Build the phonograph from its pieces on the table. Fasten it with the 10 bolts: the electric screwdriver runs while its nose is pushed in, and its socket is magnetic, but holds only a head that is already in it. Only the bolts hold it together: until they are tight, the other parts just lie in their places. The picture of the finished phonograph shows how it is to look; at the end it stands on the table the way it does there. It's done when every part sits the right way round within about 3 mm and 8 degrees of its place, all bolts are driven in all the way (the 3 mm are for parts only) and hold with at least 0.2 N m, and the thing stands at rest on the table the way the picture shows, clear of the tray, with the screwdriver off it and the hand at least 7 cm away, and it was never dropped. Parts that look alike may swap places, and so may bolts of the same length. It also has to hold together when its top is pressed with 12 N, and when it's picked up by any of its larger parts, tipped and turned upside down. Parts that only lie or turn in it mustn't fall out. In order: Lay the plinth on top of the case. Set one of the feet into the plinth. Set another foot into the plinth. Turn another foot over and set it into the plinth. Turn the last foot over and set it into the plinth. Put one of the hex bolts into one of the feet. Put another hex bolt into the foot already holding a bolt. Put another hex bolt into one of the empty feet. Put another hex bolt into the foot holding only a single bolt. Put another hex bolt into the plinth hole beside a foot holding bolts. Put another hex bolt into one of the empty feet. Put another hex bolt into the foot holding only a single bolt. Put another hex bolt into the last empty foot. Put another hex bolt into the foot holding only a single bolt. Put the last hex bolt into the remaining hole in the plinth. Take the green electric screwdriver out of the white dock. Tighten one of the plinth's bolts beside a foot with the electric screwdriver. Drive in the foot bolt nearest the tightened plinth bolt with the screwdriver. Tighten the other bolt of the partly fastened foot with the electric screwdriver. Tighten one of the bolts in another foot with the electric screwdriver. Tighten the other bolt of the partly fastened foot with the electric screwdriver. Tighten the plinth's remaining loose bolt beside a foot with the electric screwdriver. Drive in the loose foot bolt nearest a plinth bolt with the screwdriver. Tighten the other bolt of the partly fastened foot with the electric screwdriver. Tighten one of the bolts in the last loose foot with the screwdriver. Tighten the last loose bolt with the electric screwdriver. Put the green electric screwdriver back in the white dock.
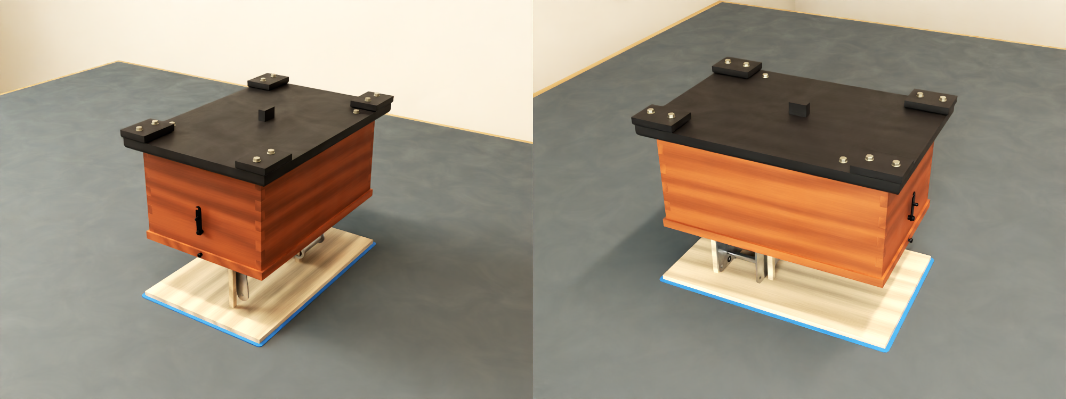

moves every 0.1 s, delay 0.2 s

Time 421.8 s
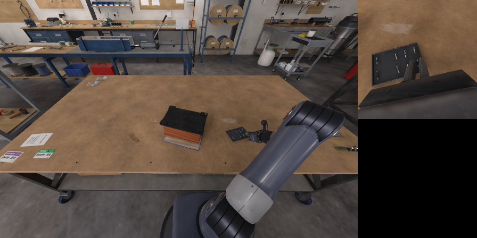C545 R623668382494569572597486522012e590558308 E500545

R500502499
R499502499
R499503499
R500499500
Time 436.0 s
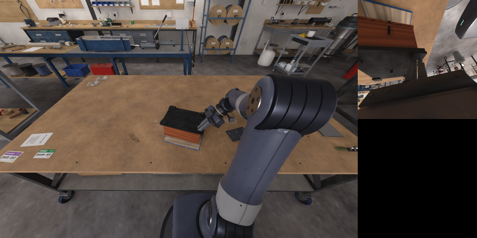C545 R526624357439578486523500403006e546532295 E500545

R501500500500500500505
hold
R500499499
hold
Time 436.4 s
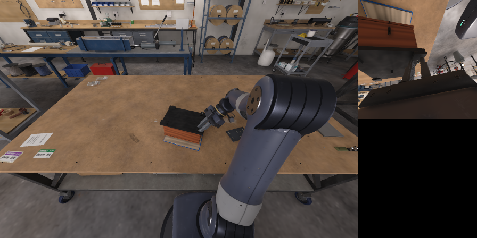C545 R526624357439578485523500403012e546532296 E500545

hold
hold
hold
hold
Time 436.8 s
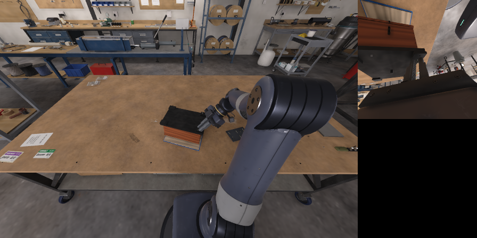C545 R526624357439578485523500403011e546532296 E500545

hold
hold
hold
hold
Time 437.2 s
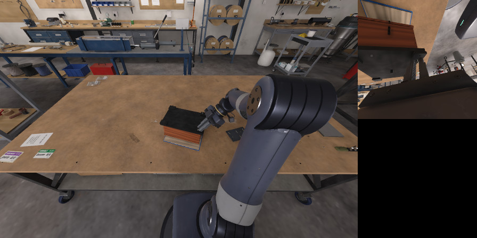C545 R526624357439578485523500403011e546532296 E500545

hold
hold
hold
hold
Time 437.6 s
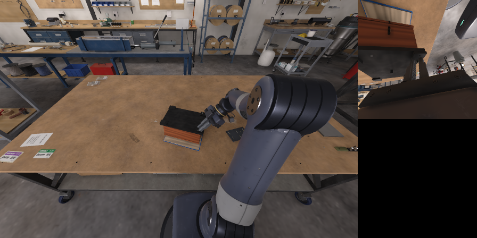C545 R526624357439578485523500403011e546532296 E500545

hold
hold
hold
hold
